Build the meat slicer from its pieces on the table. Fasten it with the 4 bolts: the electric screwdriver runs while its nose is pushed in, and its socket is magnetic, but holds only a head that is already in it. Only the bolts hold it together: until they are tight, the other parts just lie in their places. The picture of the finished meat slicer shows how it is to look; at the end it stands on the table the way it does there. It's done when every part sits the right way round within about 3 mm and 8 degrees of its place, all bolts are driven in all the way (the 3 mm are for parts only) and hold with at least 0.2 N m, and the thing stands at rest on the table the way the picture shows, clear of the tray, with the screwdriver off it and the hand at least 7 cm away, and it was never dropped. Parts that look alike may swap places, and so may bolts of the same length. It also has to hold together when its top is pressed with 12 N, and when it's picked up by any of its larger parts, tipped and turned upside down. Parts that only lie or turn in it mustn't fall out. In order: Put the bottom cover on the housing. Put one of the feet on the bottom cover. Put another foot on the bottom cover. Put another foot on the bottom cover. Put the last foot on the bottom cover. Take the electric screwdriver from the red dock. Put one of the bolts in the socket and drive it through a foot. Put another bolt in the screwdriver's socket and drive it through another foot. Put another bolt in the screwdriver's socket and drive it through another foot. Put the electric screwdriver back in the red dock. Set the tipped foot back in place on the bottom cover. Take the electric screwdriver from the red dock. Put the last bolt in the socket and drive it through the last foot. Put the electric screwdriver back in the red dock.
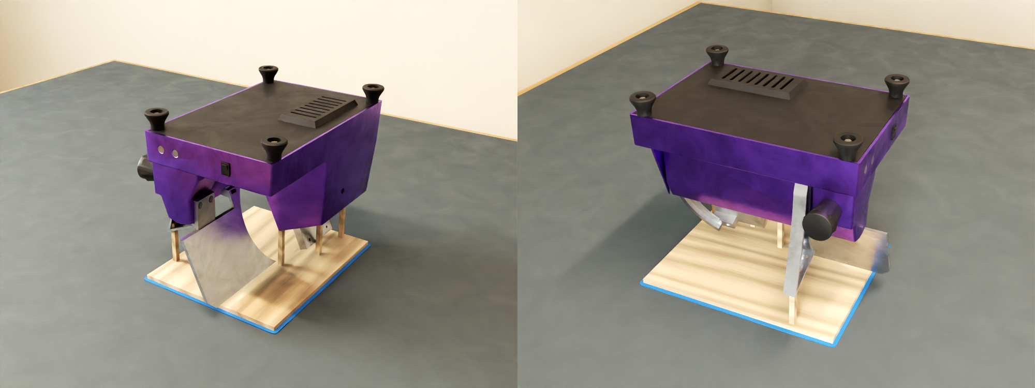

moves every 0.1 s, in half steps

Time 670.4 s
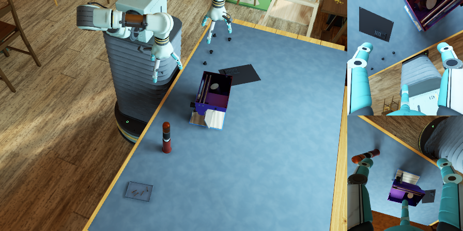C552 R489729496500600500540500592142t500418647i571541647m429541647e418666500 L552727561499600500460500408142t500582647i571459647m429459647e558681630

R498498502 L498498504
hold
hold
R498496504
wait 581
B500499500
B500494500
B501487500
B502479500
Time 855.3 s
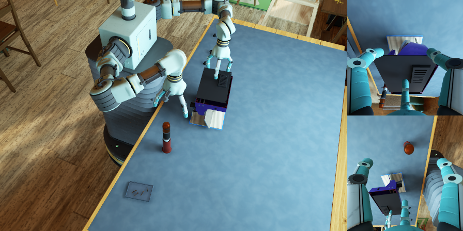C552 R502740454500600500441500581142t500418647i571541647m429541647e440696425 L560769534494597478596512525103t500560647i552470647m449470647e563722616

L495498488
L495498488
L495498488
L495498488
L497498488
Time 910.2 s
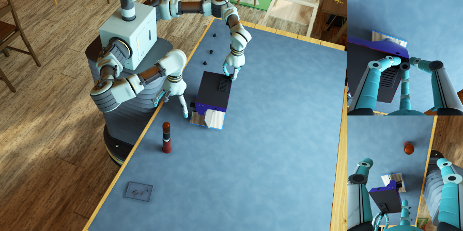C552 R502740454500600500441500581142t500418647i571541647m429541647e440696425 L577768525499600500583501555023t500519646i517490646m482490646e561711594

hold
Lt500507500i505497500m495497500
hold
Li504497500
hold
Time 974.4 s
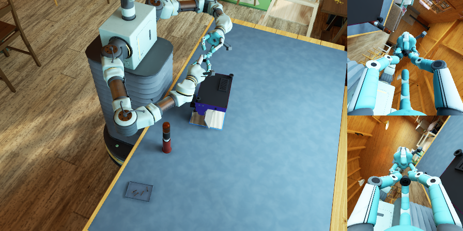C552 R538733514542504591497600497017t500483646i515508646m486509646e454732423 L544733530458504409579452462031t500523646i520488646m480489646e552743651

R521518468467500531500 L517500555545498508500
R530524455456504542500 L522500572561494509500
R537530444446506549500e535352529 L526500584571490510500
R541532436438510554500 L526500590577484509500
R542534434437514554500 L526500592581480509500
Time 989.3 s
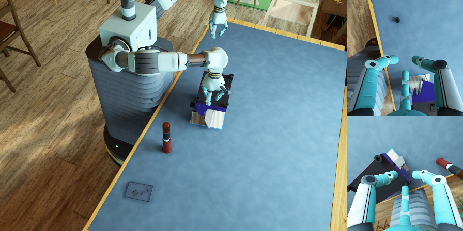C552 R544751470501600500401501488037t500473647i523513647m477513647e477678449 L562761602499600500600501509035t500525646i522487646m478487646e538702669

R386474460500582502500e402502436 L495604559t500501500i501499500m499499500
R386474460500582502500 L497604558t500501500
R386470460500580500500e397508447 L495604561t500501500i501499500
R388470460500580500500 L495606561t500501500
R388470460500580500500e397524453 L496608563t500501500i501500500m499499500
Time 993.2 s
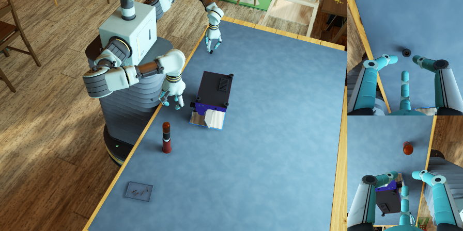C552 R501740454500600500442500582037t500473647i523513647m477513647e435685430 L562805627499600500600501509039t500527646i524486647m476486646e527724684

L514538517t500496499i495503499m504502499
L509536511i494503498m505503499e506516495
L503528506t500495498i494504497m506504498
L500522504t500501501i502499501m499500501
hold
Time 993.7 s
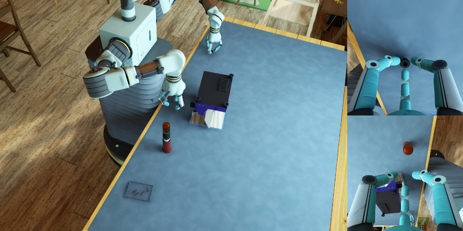C552 R501740454500600500442500582037t500473647i523513647m477513647e435685430 L565813629499600500600501509029t500523645i519489645m480489645e527727683

L500504500
hold
hold
hold
Lt500495500i496502500m504502500
hold
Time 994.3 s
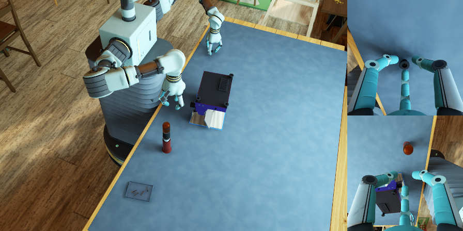C552 R501740454500600500442500582037t500473647i523513647m477513647e435685430 L565813629500600500600500509034t500524647i522488647m478488647e528727683

Lt500495500i495503500m504502500
Lt500495500i495503500m504502500
Lt500495500i496503500m504502500
Lt500499500i499501500m501500500
L498498500t500497498i495503497m505503497
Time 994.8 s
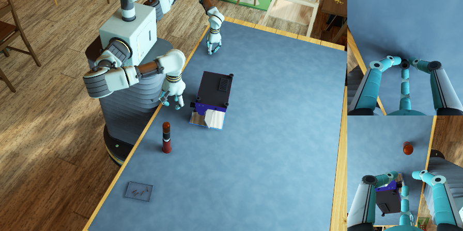C552 R501740454500600500442500582037t500473647i523513647m477513647e435685430 L565813629500600500600500509022t500518647i517491647m483490647e528727683

Lt500495497i492504496m507504496
Li493503497m506504497
Lt500496498
Li494503497
hold
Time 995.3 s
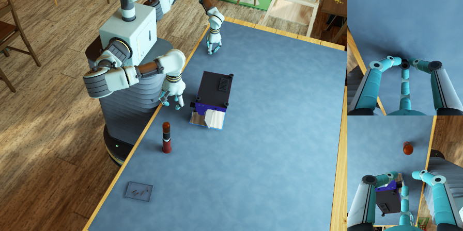C552 R501740454500600500442500582037t500473647i523513647m477513647e435685430 L565814629500600500600500509020t500517646i516491646m483491646e528727683

hold
hold
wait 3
Lm506502497
hold
hold
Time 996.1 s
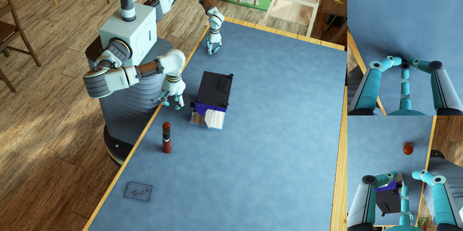C552 R501740454500600500442500582037t500473647i523513647m477513647e435685430 L565814629500600500600500509020t500517646i516491646m484491646e528727683

Lm506503498
hold
hold
hold
L498494500
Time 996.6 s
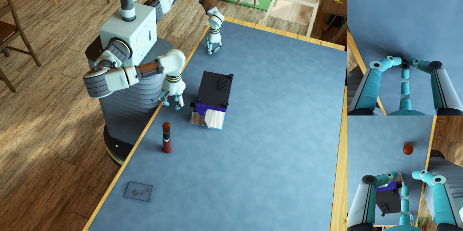C552 R501740454500600500442500582037t500473647i523513647m477513647e435685430 L565814629500600500600500509020t500517646i516491646m483490646e528727683

L498488500
L498474500
L496460496
L495442488
L492430473
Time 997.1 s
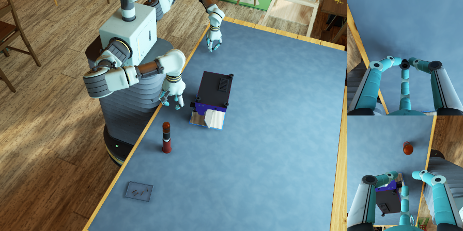C552 R501740454500600500442500582037t500473647i523513647m477513647e435685430 L565808629500600500600500510020t500517646i516491646m483490646e527727684

L486424451
L480424430
L476428410
L473434400
L470438392
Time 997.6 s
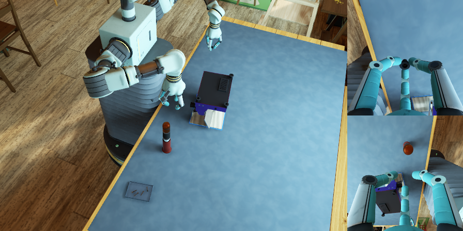C552 R501740454500600500442500582037t500473647i523513647m477513647e435685430 L561794615500600500600500509020t500517646i516491646m483490646e533721678

L470438390m506504497
L472436390
L474436392
L475436394
L475436394
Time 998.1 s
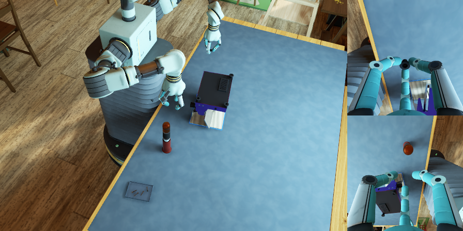C552 R501740454500600500442500582037t500473647i523513647m477513647e435685430 L556782592500600500600500509020t500517646i516491646m483491646e546712661

L473436394
L472436392
L472436390
L474436390
L472438392
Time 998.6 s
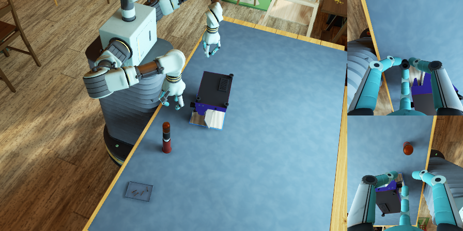C552 R501740454500600500442500582037t500473647i523513647m477513647e435685430 L551769570500600500600500509020t500517646i516491646m483491646e555703640

L472440392
L472440392
L472444392
L472456392
L473474398
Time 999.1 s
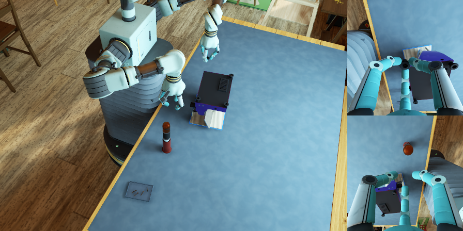C552 R501740454500600500442500582037t500473647i523513647m477513647e435685430 L546757545500600501600500509020t500517646i516491646m483491646e557696617

L474494408e497492402
L479508424
L485514445
L491512465
hold
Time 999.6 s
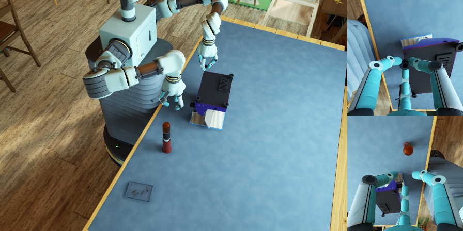C552 R501740453500600500442500582037t500473647i523513647m477513647e435685430 L542759532500600501600500509020t500517646i516491646m483491646e557695601

L497502494498500500500
hold
L498498502
hold
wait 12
L498500504
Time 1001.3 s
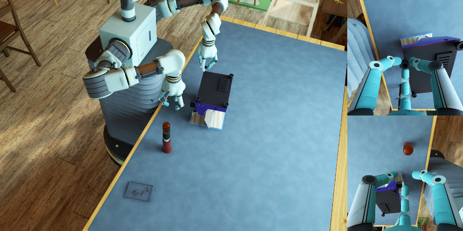C552 R501740453500600500442500582037t500473647i523513647m477513647e435685430 L542759531499600500600501509020t500517646i516491646m483491646e557695600

L501504506i495503498
L503510508
L505520514
L506528518
L503532516
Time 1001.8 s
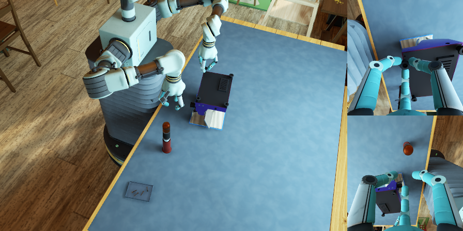C552 R501740453500600500442500582037t500473647i523513647m477513647e435685430 L543763533499600500600501509020t500517646i516491646m484491646e558697601

L503530512
L501522506
L498516502
L498510500m506503498
hold
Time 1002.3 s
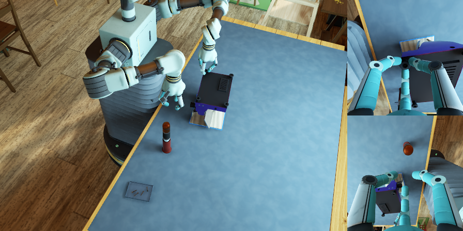C552 R501740453500600500442500582037t500473647i523513647m477513647e435685430 L544767533499600500600501509020t500517646i516492646m484491646e559701602

L498502502
Lm506503497
hold
hold
hold
Li494502498m505503498
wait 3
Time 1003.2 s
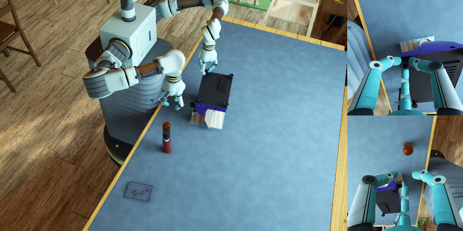C552 R501740454500600500442500582037t500473647i523513647m477513647e435685430 L544767533500600500600501509020t500517646i516491646m484491646e559701602

Lt500498500i497501499m503502499
Lt500499500i499500500m501500500
Lt500501500i501499500m499499500
Lt500502500i502499500m498499500
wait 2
Lt500506500i505497500m495497500
Lt500507500
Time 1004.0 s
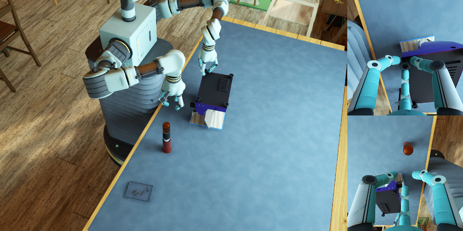C552 R501740453500600500442500582037t500473647i523513647m477513647e435685430 L544768533499600500600501509030t500523646i520489646m480488646e559701602

Li504497500
Lm498499501
L498494502i501499500
L498490502
L498480500
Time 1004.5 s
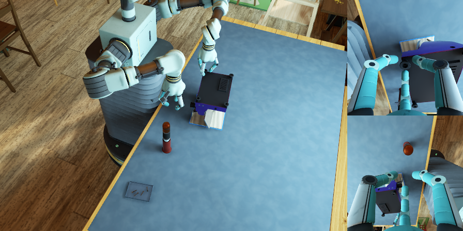C552 R501740453500600500442500582037t500473647i523513647m477513647e435685430 L543767533499600500600501509037t500527646i523487646m477487647e559701602

L496466496
L495456492
L493456491
L493464491
hold
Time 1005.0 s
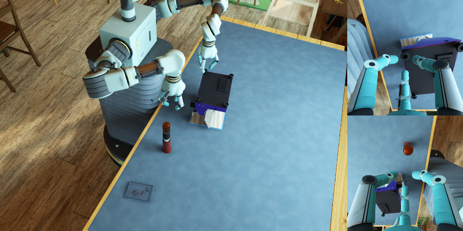C552 R501740453500600500442500582037t500473647i523513647m477513647e434685430 L543760531499600500600501509037t500527646i523487646m477487647e557696600

hold
hold
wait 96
L498492502
L498482502
L498468502
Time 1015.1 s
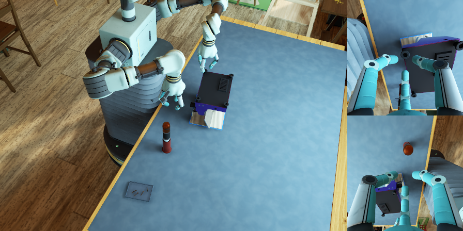C552 R501740453500600500442500582037t500473647i523513647m477513647e435685430 L542758531499600500600501509037t500527646i523487646m477487647e557695600

L498454504
L498448504
L498452504
L498464502
hold
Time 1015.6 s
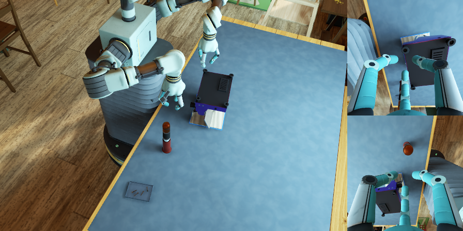C552 R501740454500600500442500582037t500473647i523513647m477513647e435685430 L542750531499600500600501509037t500527646i523487646m477487647e555690601

hold
hold
hold
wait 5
B500498500
B500492500
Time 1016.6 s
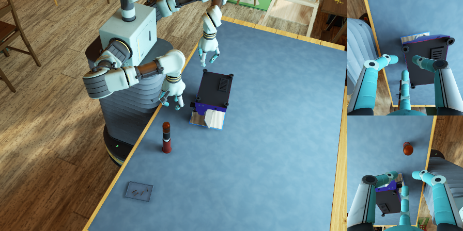C552 R501740453500600500442500582037t500473647i523513647m477513647e434685430 L542749531499600500600501509037t500527646i523487646m477487647e554689600

B500484500
B499476500
B499468500
B499461500
B499456500
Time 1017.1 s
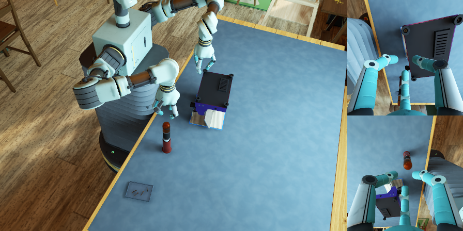C552 R494740439500600500442500582037t500473647i523513647m477513647e428685417 L535749516499600500600501509037t500527646i523487646m477487647e548689587

B499451500
B499445500
B499441500
B499438500
B499436499
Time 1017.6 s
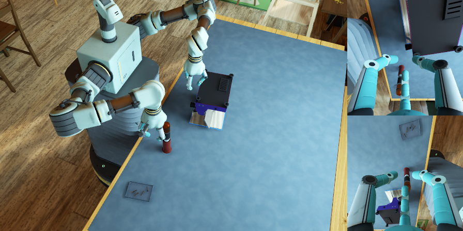C552 R481740410500600500442500582037t500473647i523513647m477513647e416685390 L523749488499600500600501509037t500527646i523487646m477487647e536689561

B498434500
B498434500
B499435500
B499436499
B499438500
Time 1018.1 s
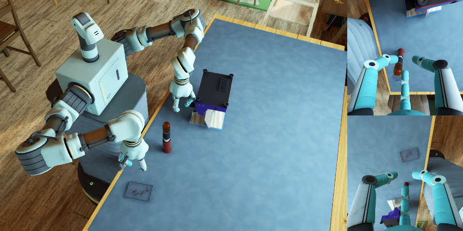C552 R468740381501600500443500582037t500473647i523513647m477513647e401685358 L509749459499600500600501509037t500527646i523487646m477487647e521689528

B499442500
B499446500
B499450500
B499456500
B499463500
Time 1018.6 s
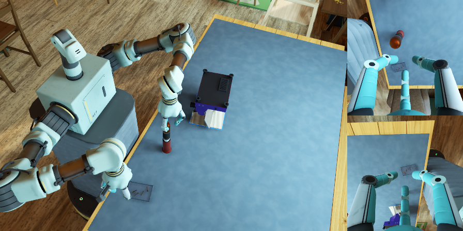C552 R456741355501600500442500582037t500473647i523513647m477513647e390685332 L497749433499600500600501509037t500527646i523487646m477487647e510689503

B499470500
B499476500
B500484500
B500492500
hold
